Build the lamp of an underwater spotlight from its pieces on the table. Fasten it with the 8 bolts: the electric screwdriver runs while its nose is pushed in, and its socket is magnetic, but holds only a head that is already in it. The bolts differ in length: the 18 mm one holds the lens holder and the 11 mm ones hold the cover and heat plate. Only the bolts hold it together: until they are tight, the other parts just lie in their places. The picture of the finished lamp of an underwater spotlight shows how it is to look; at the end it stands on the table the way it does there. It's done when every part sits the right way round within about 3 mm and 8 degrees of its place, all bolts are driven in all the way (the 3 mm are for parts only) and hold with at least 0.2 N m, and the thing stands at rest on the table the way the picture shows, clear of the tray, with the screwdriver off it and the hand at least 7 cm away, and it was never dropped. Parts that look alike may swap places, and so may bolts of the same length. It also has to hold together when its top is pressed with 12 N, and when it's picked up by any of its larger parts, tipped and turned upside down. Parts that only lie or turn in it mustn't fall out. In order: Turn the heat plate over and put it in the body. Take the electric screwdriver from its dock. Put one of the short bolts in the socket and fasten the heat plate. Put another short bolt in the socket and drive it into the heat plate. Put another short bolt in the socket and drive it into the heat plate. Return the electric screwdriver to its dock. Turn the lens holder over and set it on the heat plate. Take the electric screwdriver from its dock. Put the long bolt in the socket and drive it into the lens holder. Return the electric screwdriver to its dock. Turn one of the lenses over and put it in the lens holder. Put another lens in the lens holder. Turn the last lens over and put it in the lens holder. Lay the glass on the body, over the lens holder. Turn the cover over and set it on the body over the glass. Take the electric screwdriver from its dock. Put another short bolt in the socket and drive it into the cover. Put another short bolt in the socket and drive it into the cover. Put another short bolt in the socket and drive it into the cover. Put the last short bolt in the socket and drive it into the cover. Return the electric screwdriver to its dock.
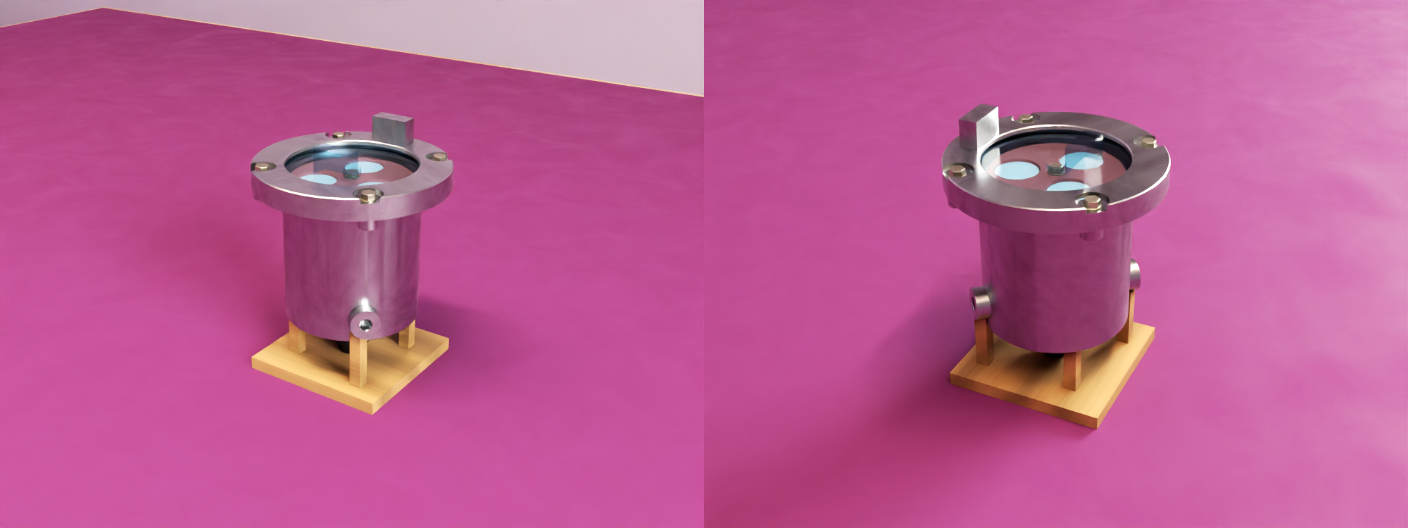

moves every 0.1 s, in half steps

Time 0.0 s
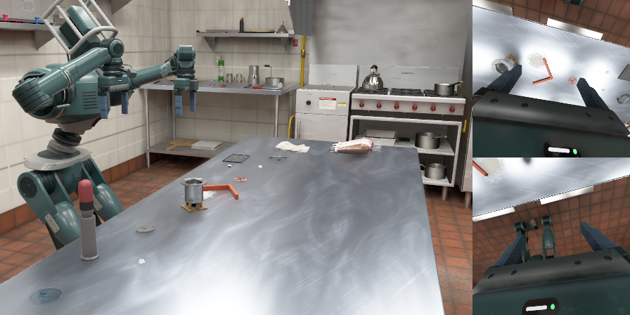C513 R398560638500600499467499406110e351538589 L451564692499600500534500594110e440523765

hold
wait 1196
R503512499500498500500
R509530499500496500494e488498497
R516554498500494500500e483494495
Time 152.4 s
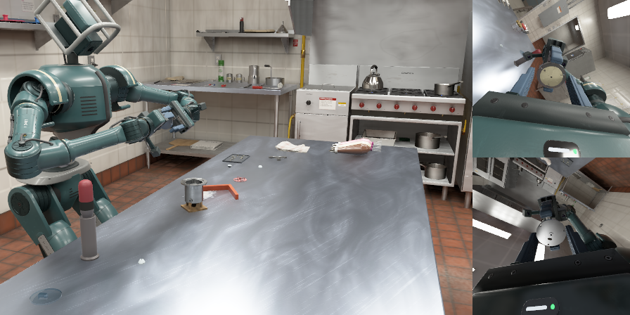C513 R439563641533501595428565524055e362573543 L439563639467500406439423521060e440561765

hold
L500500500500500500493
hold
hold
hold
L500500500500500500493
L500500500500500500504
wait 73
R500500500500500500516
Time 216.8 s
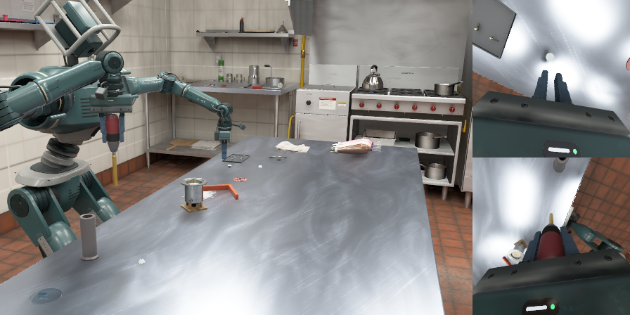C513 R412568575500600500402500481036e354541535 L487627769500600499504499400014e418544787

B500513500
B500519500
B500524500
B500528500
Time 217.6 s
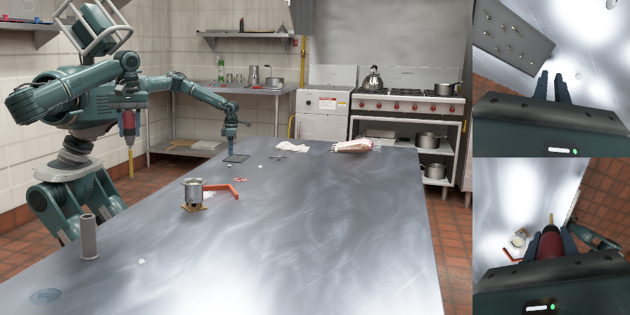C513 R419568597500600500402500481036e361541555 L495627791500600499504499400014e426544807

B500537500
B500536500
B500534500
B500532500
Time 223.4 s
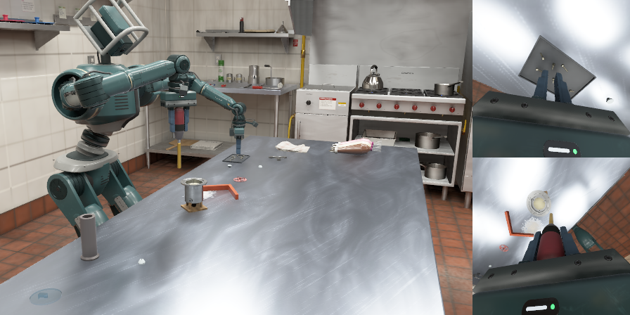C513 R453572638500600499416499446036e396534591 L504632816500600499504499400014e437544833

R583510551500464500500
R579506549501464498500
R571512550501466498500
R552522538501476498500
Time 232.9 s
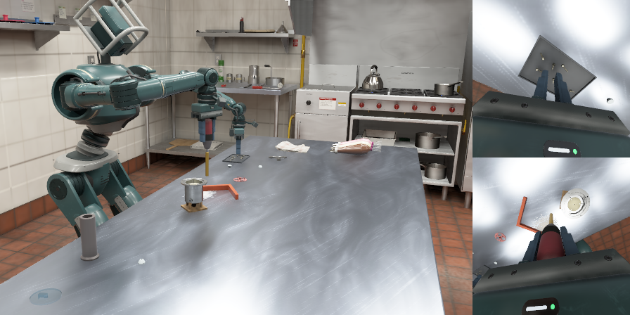C513 R473582651500600499437499423036e415538605 L504632816500600499504499400014e437544833

L502506501
L504510500e505508498
Re500496500 L504512500
L503510499e505508498
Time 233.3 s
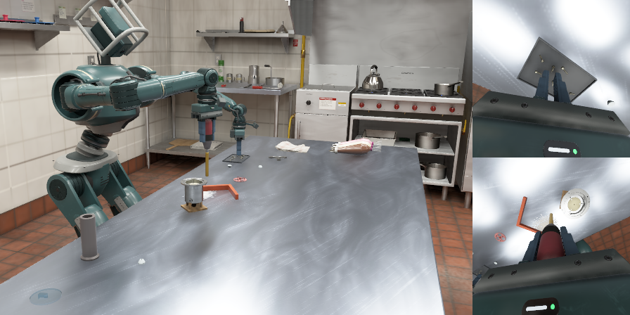C513 R473583651500600499437499423036e415538605 L505633816500600499504499400011e438545832

L503510499
L502512501500500500503
L502508501
L498508499500500500496
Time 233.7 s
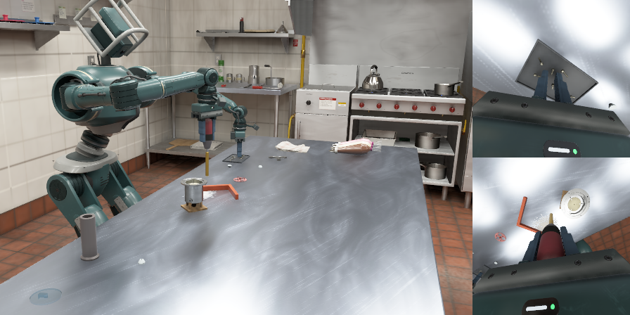C513 R473582651500600499437499423036e415538605 L505636816500600499504499400014e439546831

L498506499500500500496
hold
L500502500
L500504500
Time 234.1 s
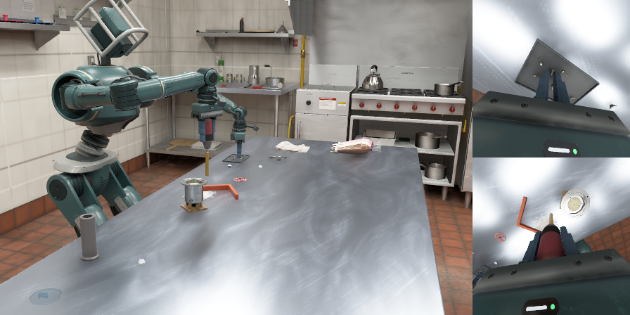C513 R473582651500600499437499423036e415538605 L505637816500600499504499400010e439546831

L500504500
L500504500
L500504500500500500503
L500500500
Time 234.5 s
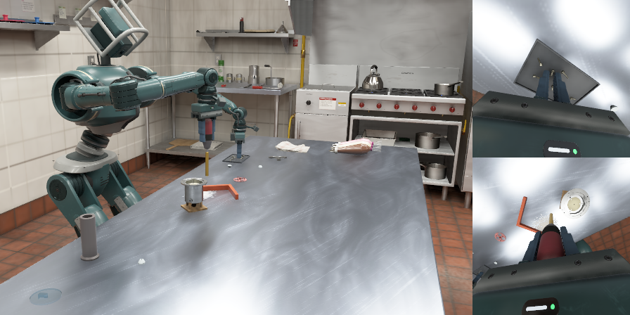C513 R473582651500600499437499423036e415538605 L505637815500600499504499400012e439546831

L499500502500500500497
hold
hold
hold
hold
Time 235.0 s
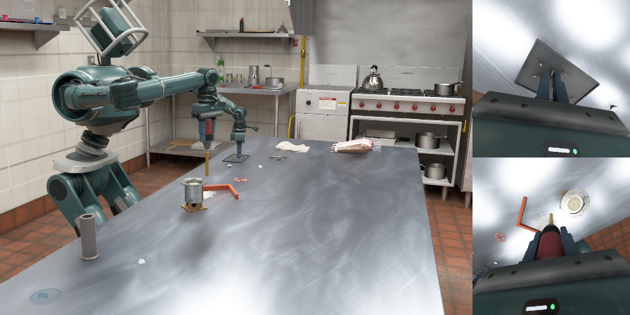C513 R473582651500600499437499423036e415538605 L505637816500600499504499400008e439546831

L500500500500500500497
hold
L500500500500500500497
hold
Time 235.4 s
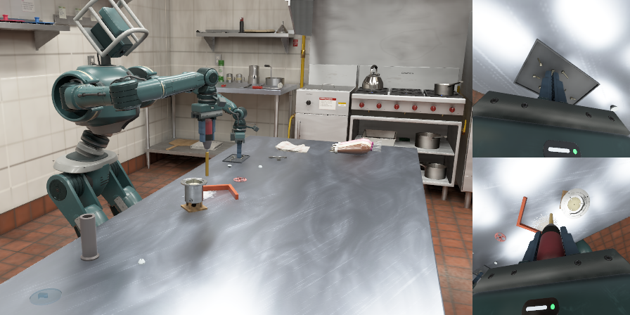C513 R473582651500600499437499423036e415538605 L505637816500600499504499400002e439546831

hold
L500500500500500500505
hold
hold
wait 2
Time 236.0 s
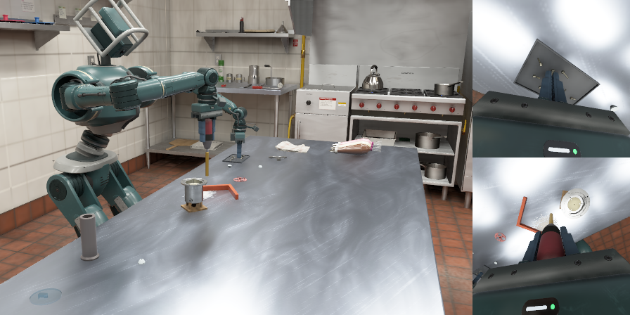C513 R473582651500600499437499423036e415538605 L505637816500600499504499400002e439546831

hold
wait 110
L500488500
L500470500
L497450490497504501500
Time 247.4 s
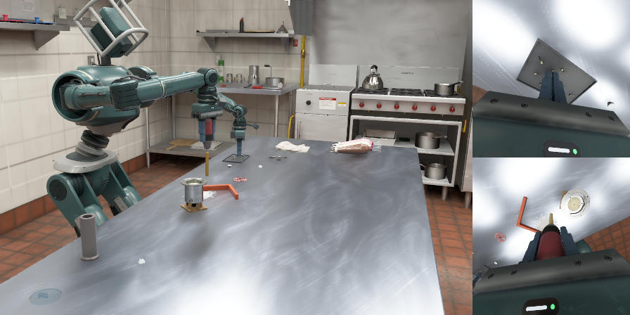C513 R473582651500600499437499423036e415538605 L505633815500600499504499400002e438546832

L494438476495508502500
L490450449488520504500
L487474415478534506500
L480494393470542510500
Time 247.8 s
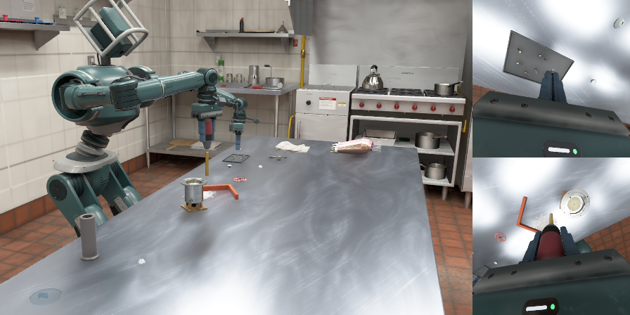C513 R473582651500600499437499423036e415538605 L503625805497599491490490401002e436545833

L479498386468544509500
L478498382466544504500
L478498382465542501500
L478500382464542499500
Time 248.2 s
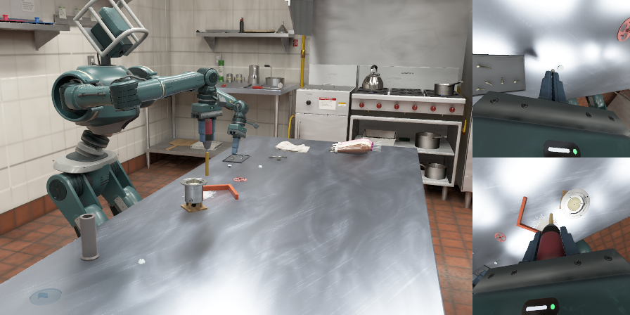C513 R473582651500600499437499423036e415538606 L498624777485594468458465417002e442545829

L478498383462540498500
L477496385463538496500
L479496386462538493500
L479496386461538491500
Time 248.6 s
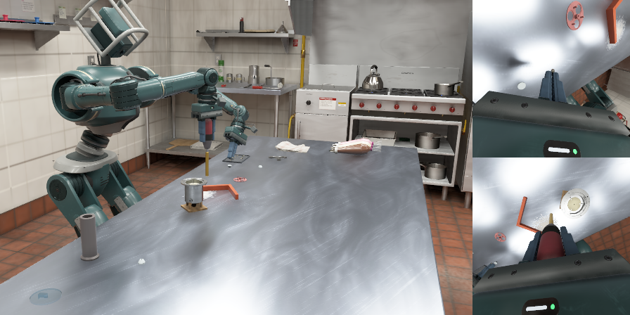C513 R473582651500600499437499423036e415538606 L493623753477583449436448444002e449548824

L479494386460536488500e533516466
L479492386458534487500
L479492386458532486500
L481494387457530483500
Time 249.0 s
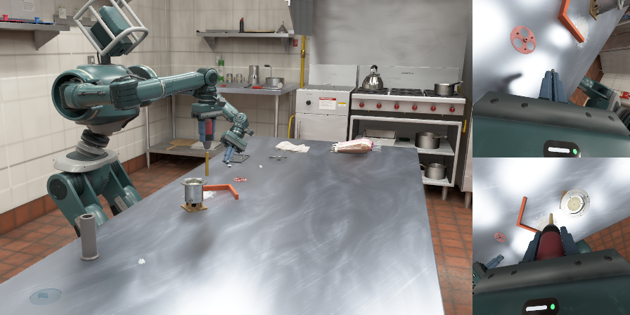C513 R473582651500600499437499423036e415538605 L489622729470568433420443478002e456552816

L483494387455528482500
L482494389456526480500e528544451
L480492389456524480500
L480490389455522478500
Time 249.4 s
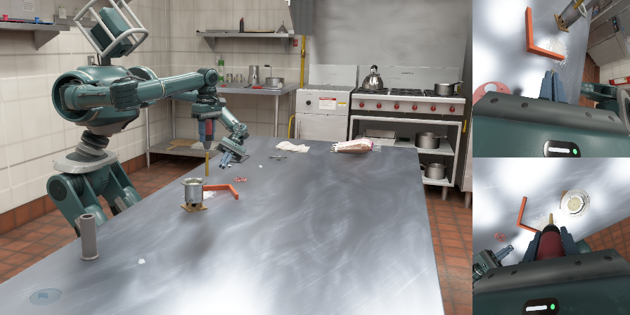C513 R473582651500600499437499423036e415539605 L485620705464549421412454511002e461562806

L480490389453520477500
L482494389454516475500
L484494390454514475500
L481494391455512473500e498564424
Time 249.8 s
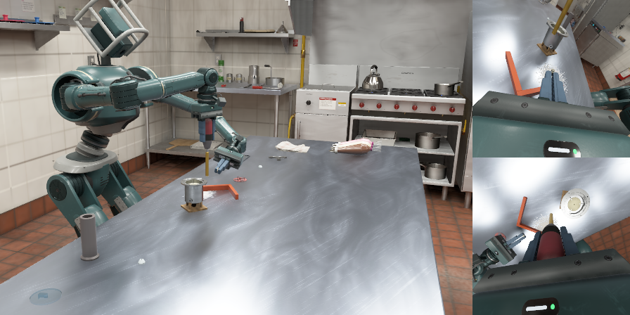C513 R473582651500600499437499423036e415538606 L481618682461527412409478534002e463576792

L477494396455510473500
L474496408463506479500
L475502421475504486500
L478506431488500493500
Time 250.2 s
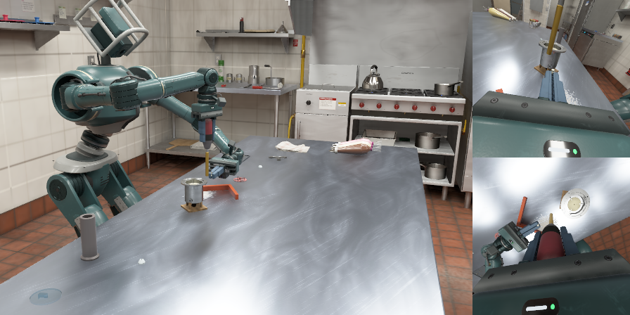C513 R473582651500600499437499423036e415538605 L476618666459513410409498541002e461587776

L474508436
L477508445
L483506461
L491504479
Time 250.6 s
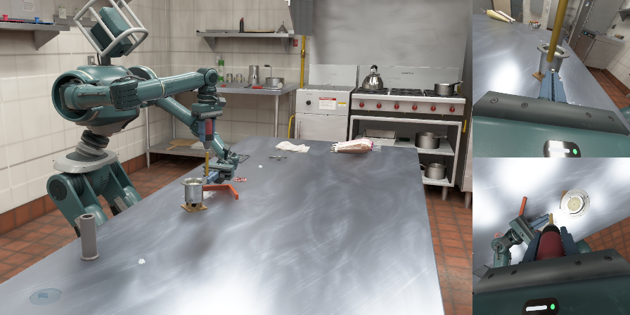C513 R473582651500600499437499423036e415538605 L472619654460511409408499540002e460590767

L497502492
hold
L500500500
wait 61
R499498502
R498500506
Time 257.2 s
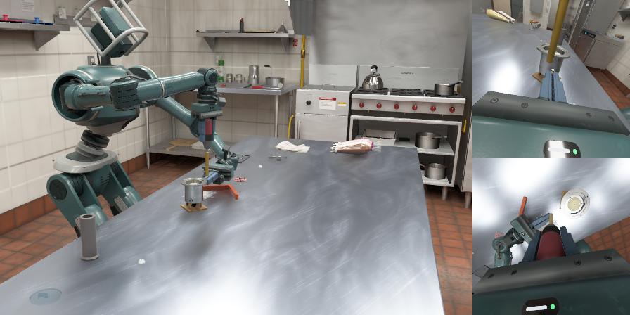C513 R473582651500600499437499423036e415538605 L471620653460512409408499540002e460590766

R494500509
R494502509
R494504509
R497506507
